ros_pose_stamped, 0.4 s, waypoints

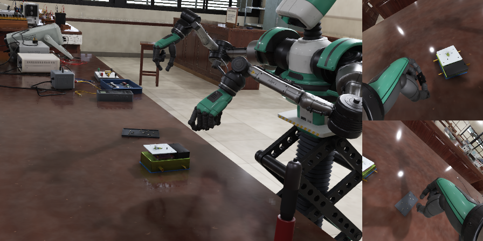R 519 -282 273, 1 3 -100, 100 1 1, 6, tips 16 29 123, 17 57 122, 6 44 72, -9 40 64, -21 39 58. L 523 154 155, -11 -23 -97, -97 -20 16, 18, tips 18 -24 107, 17 -70 107, 6 -44 69, -10 -41 62, -22 -40 56. Base. Camera 1100 1374 540, -36 -89 -26, -93 36 8
right_pose: {position: {x: 0.5190, y: -0.2821, z: 0.2732}, orientation: {x: -0.702, y: -0.712, z: -0.016, w: 0.007}}
right_gripper: {position: 0.0063}
right_thumb: {thumb_x: 0.0159, thumb_y: 0.0291, thumb_z: 0.1226}
right_index: {index_x: 0.0168, index_y: 0.0569, index_z: 0.1218}
right_middle: {middle_x: 0.0064, middle_y: 0.0439, middle_z: 0.0724}
right_ring: {ring_x: -0.0095, ring_y: 0.0401, ring_z: 0.0641}
right_little: {little_x: -0.0208, little_y: 0.0390, little_z: 0.0578}
left_pose: {position: {x: 0.5226, y: 0.1539, z: 0.1546}, orientation: {x: 0.774, y: -0.620, z: 0.029, w: 0.125}}
left_gripper: {position: 0.0176}
left_thumb: {thumb_x: 0.0175, thumb_y: -0.0242, thumb_z: 0.1066}
left_index: {index_x: 0.0169, index_y: -0.0699, index_z: 0.1072}
left_middle: {middle_x: 0.0061, middle_y: -0.0438, middle_z: 0.0692}
left_ring: {ring_x: -0.0097, ring_y: -0.0412, ring_z: 0.0617}
left_little: {little_x: -0.0216, little_y: -0.0399, little_z: 0.0555}
base: {forward: 0.0000, left: 0.0000, turn_left: 0.000}

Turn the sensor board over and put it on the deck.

right_pose: {position: {x: 0.5254, y: -0.2035, z: 0.2615}, orientation: {x: -0.664, y: -0.737, z: -0.123, w: 0.020}}
right_gripper: {position: 0.0189}
right_thumb: {thumb_x: 0.0157, thumb_y: 0.0232, thumb_z: 0.1246}
right_index: {index_x: 0.0153, index_y: 0.0707, index_z: 0.1254}
right_middle: {middle_x: 0.0064, middle_y: 0.0439, middle_z: 0.0740}
right_ring: {ring_x: -0.0095, ring_y: 0.0401, ring_z: 0.0659}
right_little: {little_x: -0.0208, little_y: 0.0391, little_z: 0.0594}
left_pose: {position: {x: 0.5013, y: 0.1449, z: 0.2297}, orientation: {x: 0.753, y: -0.602, z: 0.055, w: 0.259}}
left_gripper: {position: 0.0149}
left_thumb: {thumb_x: 0.0172, thumb_y: -0.0256, thumb_z: 0.1061}
left_index: {index_x: 0.0168, index_y: -0.0683, index_z: 0.1067}
left_middle: {middle_x: 0.0061, middle_y: -0.0439, middle_z: 0.0692}
left_ring: {ring_x: -0.0097, ring_y: -0.0413, ring_z: 0.0616}
left_little: {little_x: -0.0215, little_y: -0.0399, little_z: 0.0554}
base: {forward: 0.0000, left: -0.0001, turn_left: 0.000}
